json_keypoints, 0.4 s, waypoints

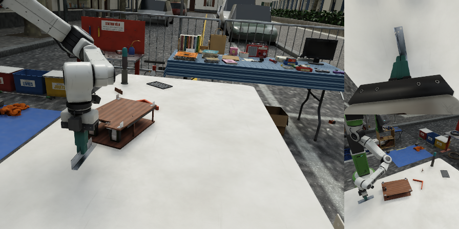R 710 -129 842, 2 -1 -100, 100 2 2, 0. Base. Camera 1040 -853 1266, -8 93 -36, 99 12 7
{"arm": {"points": [708.5, -128.1, 961.9, 700.2, -129.4, 841.7, 720.5, -128.9, 842.0]}, "base": [0.0, 0.0, 0.000]}

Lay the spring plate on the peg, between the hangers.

{"arm": {"points": [709.4, -89.6, 967.4, 702.8, -95.1, 847.3, 720.0, -84.9, 847.6]}}
